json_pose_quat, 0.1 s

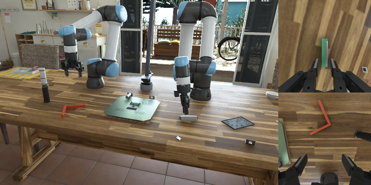R 420 -380 961, 0 -1 -100, 0 -100 1, 85. L 441 330 825, 15 17 -97, 95 26 19, 29. Camera 1522 347 1338, -90 -24 -37, -26 96 1
{"right": {"position": [0.420, -0.380, 0.961], "rotation": [0.003, 1.000, -0.001, -0.001], "gripper": 0.085}, "left": {"position": [0.441, 0.330, 0.825], "rotation": [0.008, 0.595, 0.795, 0.115], "gripper": 0.029}}

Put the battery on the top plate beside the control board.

{"left": {"position": [0.442, 0.330, 0.822]}}
